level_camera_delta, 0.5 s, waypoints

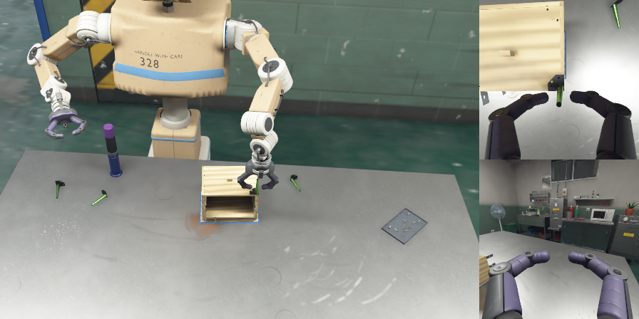R -522 1104 1338, 38 0 -93, -93 1 -38, 26, tips 0 -21 130, 0 21 131. L 93 1250 1264, -4 99 15, 100 3 6, 30, tips 0 24 130, 0 -23 130. Base. Camera 1416, 2 66 75, 100 -3 0

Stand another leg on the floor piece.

R500500500500500500499i500499500 L503425505499519503492t500495500i500504500 B500500500
